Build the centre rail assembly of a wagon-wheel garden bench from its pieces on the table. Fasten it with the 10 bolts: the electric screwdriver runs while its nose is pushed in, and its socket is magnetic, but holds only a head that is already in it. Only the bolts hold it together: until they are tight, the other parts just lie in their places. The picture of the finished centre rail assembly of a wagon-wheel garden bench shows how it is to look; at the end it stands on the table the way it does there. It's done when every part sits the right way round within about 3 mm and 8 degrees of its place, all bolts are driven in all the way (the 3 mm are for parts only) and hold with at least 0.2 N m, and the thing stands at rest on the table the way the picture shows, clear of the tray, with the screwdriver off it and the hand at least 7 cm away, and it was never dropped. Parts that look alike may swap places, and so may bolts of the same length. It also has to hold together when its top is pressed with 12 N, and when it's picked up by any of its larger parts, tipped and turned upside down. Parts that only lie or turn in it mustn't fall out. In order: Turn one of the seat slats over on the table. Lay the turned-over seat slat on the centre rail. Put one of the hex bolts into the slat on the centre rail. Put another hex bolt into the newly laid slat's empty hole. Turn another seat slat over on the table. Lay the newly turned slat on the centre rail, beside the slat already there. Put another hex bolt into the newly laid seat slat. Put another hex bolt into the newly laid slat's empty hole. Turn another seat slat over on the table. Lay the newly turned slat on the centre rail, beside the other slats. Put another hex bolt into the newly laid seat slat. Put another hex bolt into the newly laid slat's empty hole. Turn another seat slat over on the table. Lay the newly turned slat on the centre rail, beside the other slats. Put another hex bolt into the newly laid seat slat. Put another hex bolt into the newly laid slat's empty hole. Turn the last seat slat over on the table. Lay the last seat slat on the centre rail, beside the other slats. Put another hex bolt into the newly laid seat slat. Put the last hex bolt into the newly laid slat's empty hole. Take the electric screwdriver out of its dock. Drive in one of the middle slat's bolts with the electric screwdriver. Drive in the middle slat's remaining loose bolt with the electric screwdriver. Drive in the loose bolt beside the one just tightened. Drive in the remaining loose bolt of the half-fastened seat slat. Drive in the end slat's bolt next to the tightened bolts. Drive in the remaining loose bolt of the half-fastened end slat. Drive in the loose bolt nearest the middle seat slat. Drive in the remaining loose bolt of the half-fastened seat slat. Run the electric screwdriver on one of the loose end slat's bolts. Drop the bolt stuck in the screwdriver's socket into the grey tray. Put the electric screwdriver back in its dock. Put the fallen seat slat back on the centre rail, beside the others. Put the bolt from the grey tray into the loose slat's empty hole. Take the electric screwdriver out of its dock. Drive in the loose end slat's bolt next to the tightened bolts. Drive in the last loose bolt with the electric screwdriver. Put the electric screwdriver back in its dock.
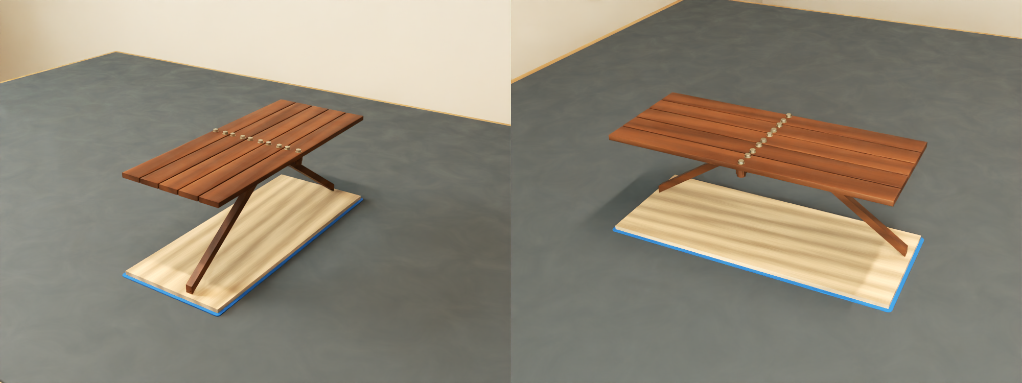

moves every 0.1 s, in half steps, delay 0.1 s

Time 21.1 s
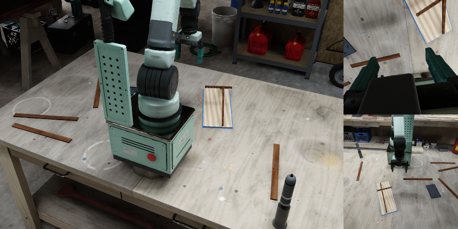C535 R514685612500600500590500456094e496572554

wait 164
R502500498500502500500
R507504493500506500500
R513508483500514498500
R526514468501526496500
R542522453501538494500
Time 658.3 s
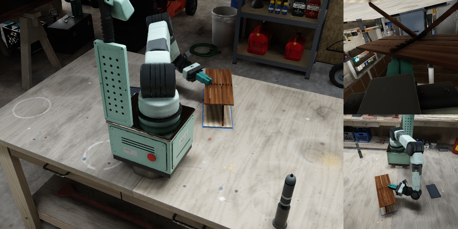C535 R539715616570513430571501571006e484644608

hold
hold
hold
hold
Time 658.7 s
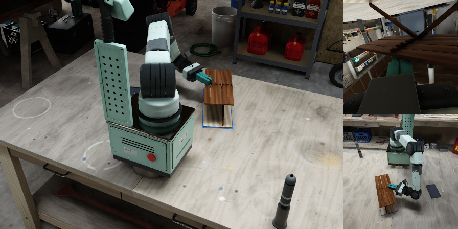C535 R539715616570513430571501571006e484644608

hold
hold
hold
hold
hold
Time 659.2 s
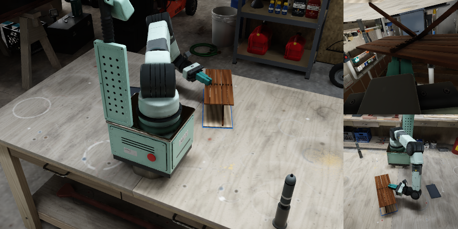C535 R539715616570513430571501571006e484644608

hold
hold
hold
hold
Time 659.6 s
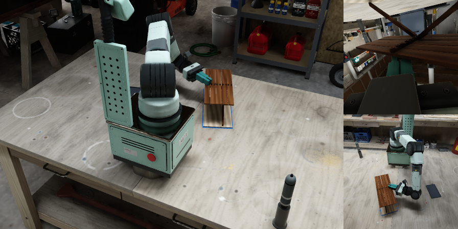C535 R539715616570513430571501571006e484644608

hold
hold
hold
hold
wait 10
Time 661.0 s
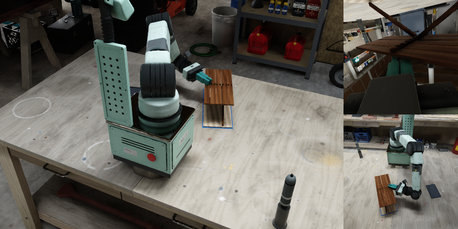C535 R539715616570513430571501571006e484644608

hold
hold
hold
hold
hold
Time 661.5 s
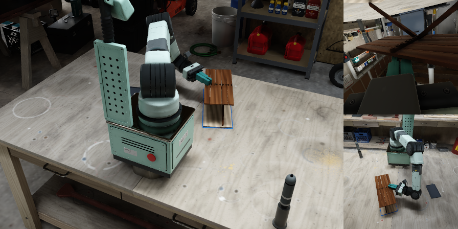C535 R539715616570513430571501571006e484644608

hold
hold
hold
hold
hold
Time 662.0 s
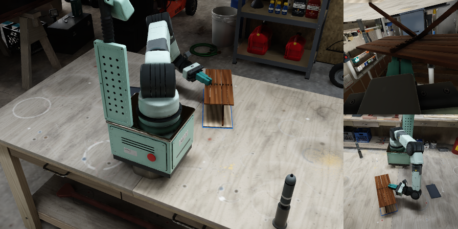C535 R539715616570513430571501571006e484644608

hold
hold
hold
hold
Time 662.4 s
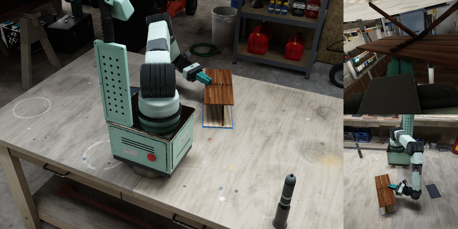C535 R539715616570513430571501571006e484644608

hold
hold
R502500500500500500514
R502500500500500500504
R500496500
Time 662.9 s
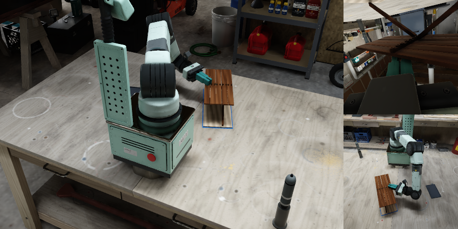C535 R539715616570513430571501571007e484644608

R498488500
R495476503500498502500
R491462504503494504500
R475462509506488511500
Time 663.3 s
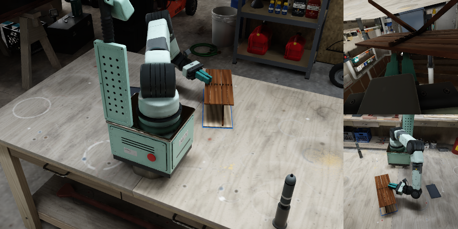C535 R539712616571514431570501571010e483641608

R449476520513476522500
R427502531516466531500
R413522534517460535500
R407534533516456540500
